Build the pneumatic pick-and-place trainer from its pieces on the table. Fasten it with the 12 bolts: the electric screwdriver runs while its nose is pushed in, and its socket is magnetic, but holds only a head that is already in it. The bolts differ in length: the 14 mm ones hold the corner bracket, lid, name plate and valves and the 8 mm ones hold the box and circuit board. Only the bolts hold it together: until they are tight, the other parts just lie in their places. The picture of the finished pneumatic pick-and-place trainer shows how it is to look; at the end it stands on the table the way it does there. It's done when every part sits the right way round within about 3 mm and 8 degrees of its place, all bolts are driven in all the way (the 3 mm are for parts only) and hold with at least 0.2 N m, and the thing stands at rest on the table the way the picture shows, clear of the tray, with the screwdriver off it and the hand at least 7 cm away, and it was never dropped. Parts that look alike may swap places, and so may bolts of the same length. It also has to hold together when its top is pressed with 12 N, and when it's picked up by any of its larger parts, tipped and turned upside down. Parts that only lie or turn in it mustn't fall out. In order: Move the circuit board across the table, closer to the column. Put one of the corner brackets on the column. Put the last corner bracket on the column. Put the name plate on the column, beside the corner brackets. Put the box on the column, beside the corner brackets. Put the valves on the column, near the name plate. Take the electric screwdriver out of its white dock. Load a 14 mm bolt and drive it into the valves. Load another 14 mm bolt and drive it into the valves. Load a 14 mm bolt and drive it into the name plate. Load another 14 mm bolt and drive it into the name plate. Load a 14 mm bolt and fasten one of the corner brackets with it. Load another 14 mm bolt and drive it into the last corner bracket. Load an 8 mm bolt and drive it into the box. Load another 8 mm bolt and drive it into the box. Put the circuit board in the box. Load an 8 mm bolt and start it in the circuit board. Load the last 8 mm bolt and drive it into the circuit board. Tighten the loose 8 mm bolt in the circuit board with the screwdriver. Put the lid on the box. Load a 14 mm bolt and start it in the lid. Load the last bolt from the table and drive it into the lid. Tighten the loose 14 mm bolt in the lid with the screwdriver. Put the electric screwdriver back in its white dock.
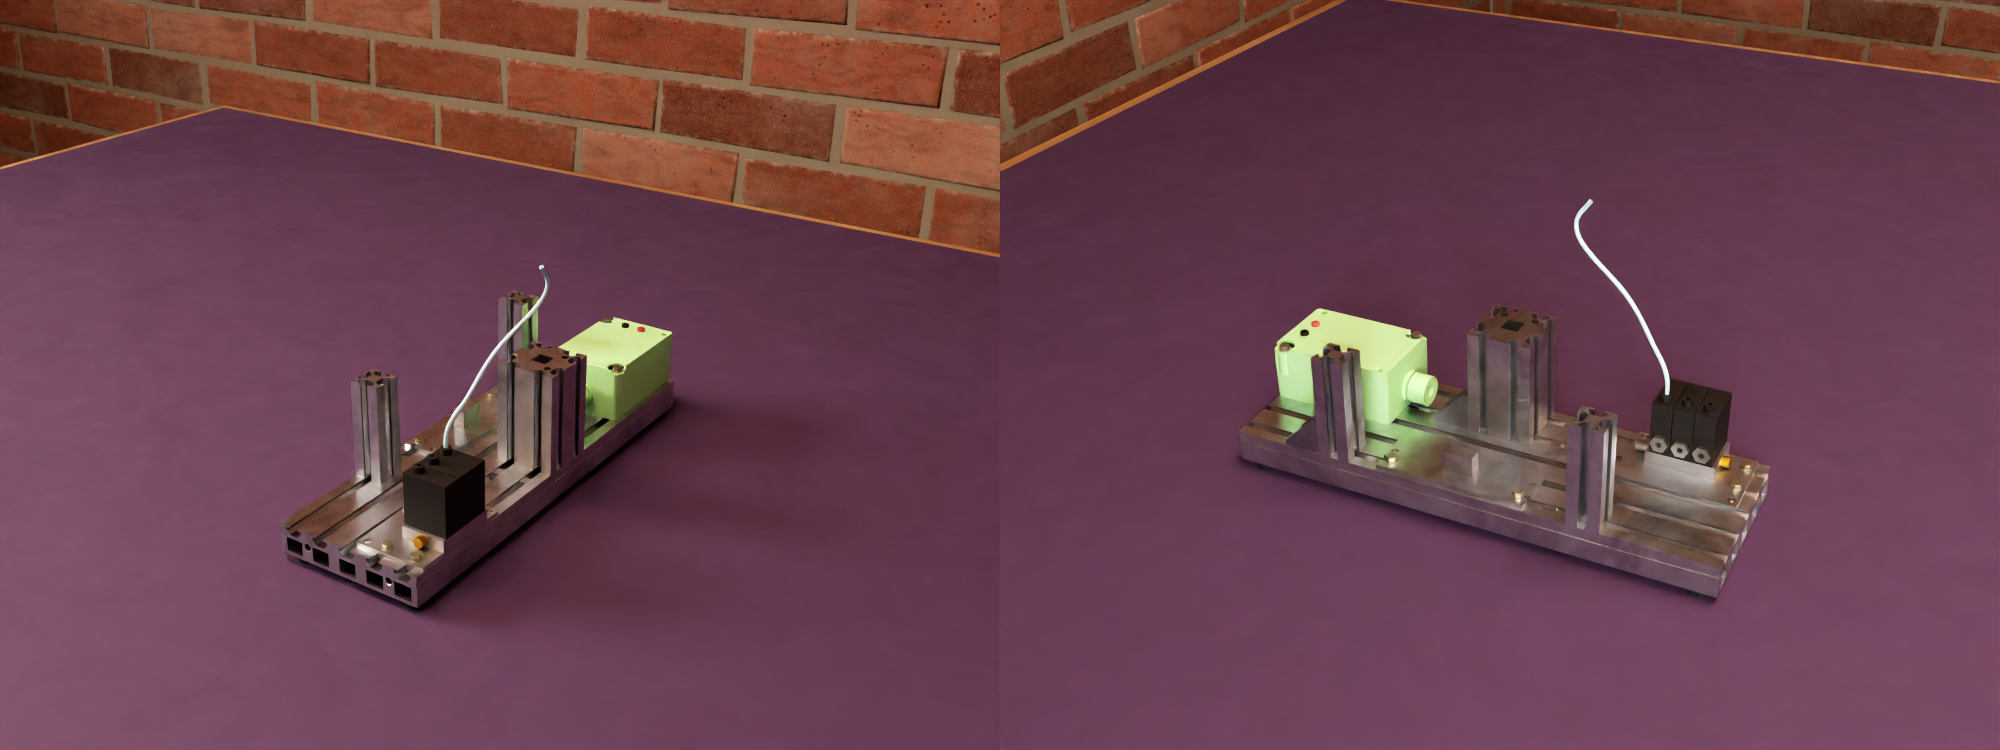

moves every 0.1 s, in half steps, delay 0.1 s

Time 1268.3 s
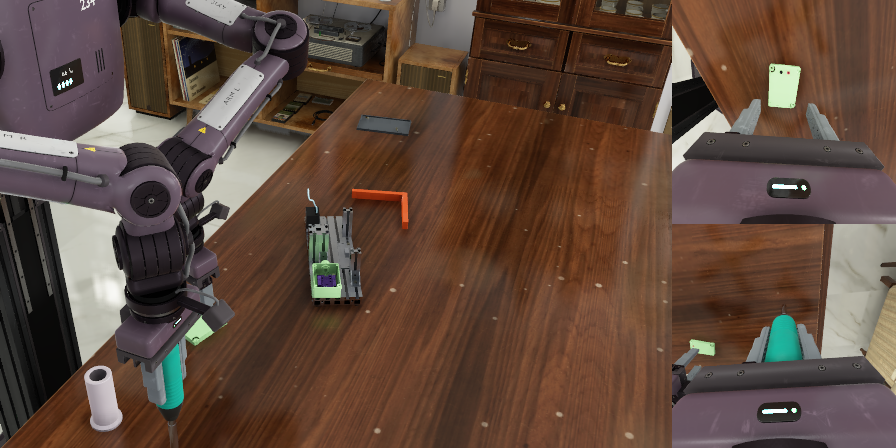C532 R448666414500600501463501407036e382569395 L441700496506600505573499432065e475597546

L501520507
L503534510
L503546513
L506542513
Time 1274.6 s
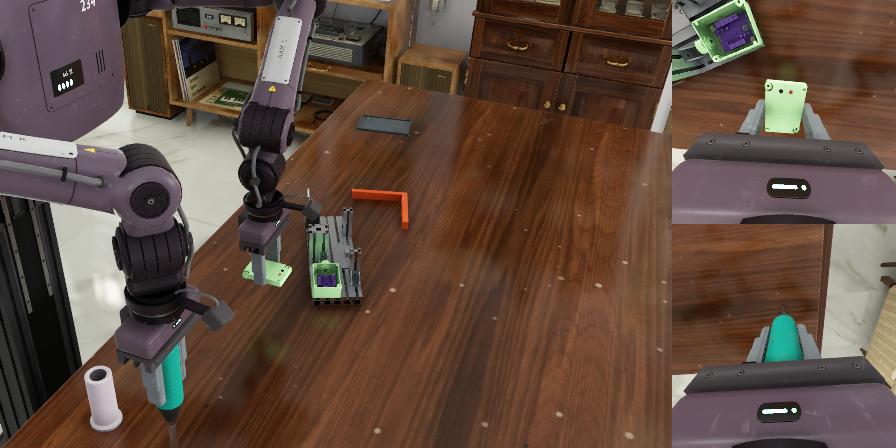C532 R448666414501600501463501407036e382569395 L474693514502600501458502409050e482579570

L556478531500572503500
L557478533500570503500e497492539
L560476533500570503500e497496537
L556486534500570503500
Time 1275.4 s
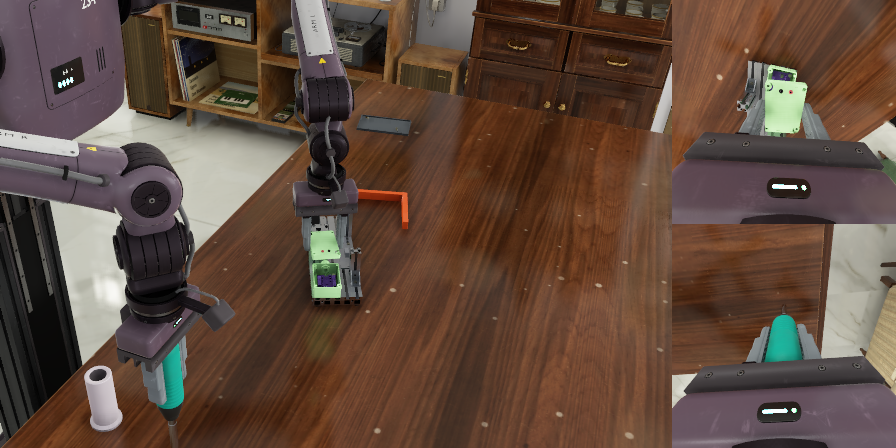C532 R448666414500600501463501407036e382568395 L498688526499600500401499487050e481574584

L505552506
L500550503499502498500
L498536501
L497518503
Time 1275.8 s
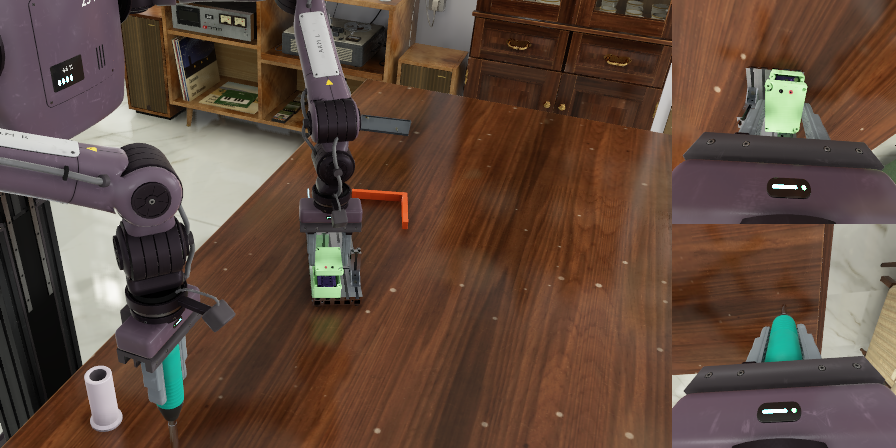C532 R449666414500600501463501407036e382568395 L500698527499600500400499495050e481580582

L497506503
hold
hold
hold
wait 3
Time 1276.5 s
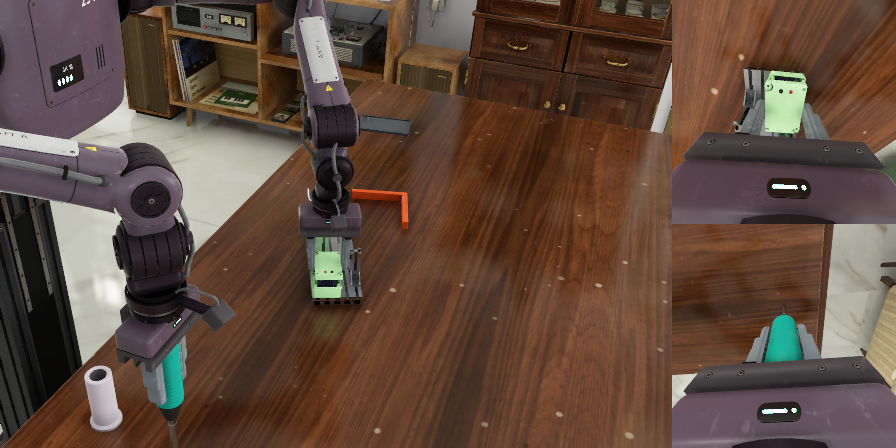C532 R448666414500600501463501407036e382568395 L500700527499600500400499494050e481582581

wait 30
L498502501
L499508498500502500500
L497512497
L497510497
L499508498
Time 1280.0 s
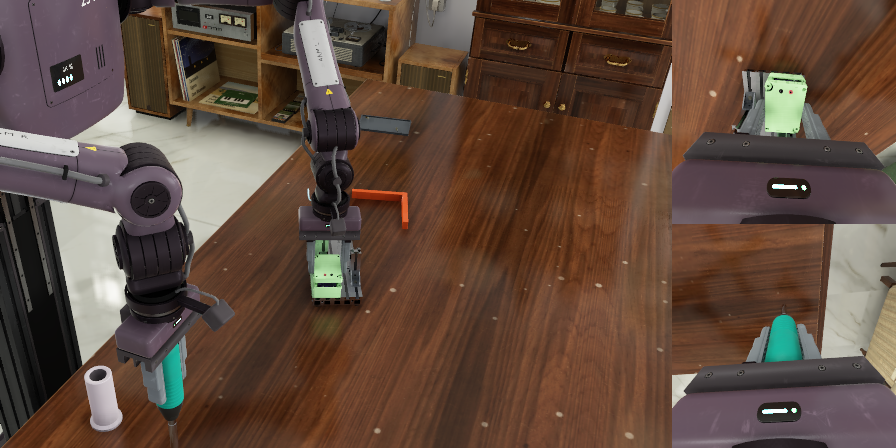C532 R448666414500600501463501407036e382568395 L500701526499600500400499495050e481583580

L498506501
L497504503
L497502503
hold
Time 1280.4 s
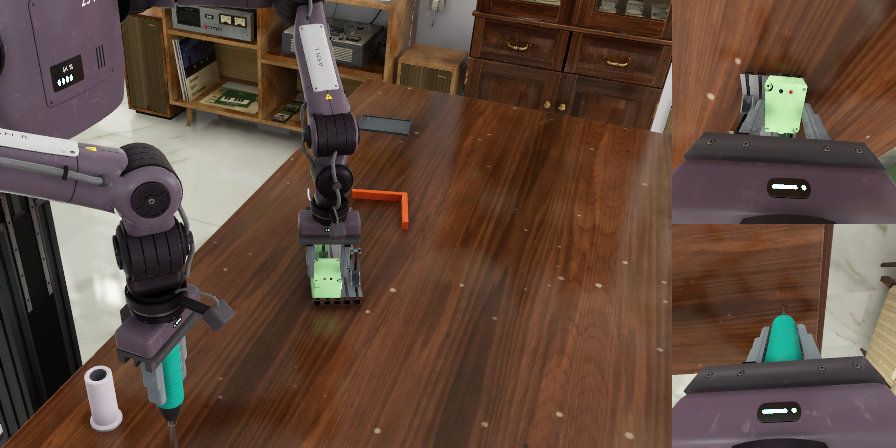C532 R448666414500600501463501407036e382568395 L499703526499600500400499495050e481584579

L498500504
L498502504
hold
hold
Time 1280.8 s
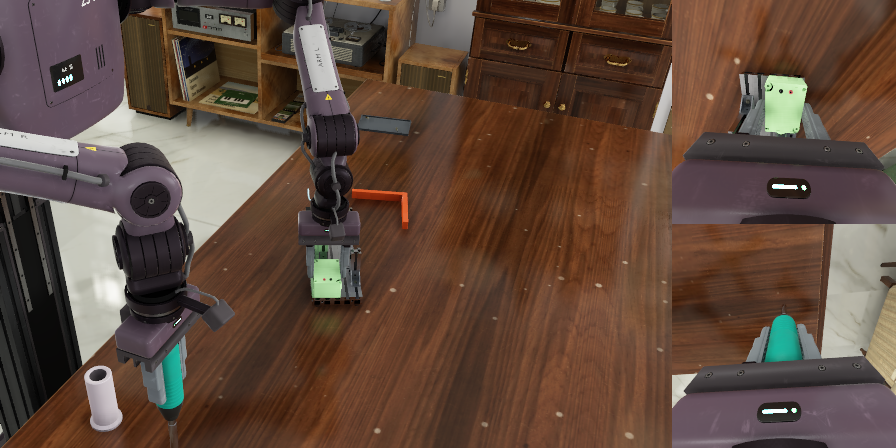C532 R448666414501600501463501407036e382568395 L499703526499600499400499495050e481584579

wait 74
L497500503502500499514
L497500503502500499509
hold
hold
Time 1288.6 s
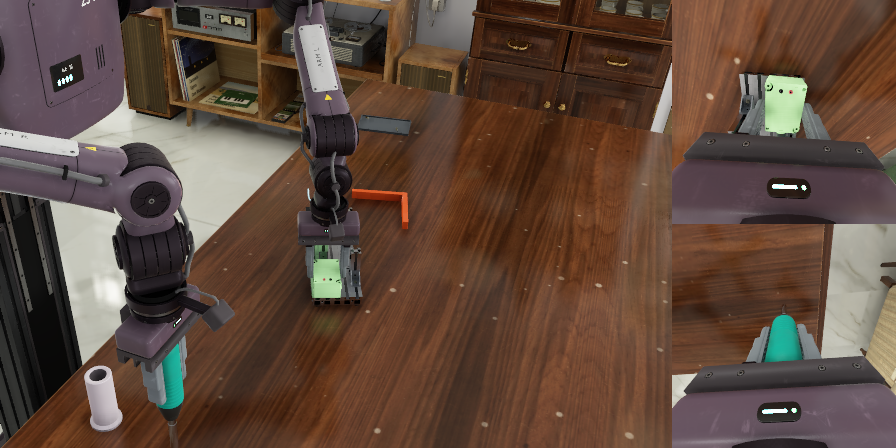C532 R448666414500600501463501407036e382568395 L499703526500600500400500495058e481584579

hold
hold
L500492503
L500480503
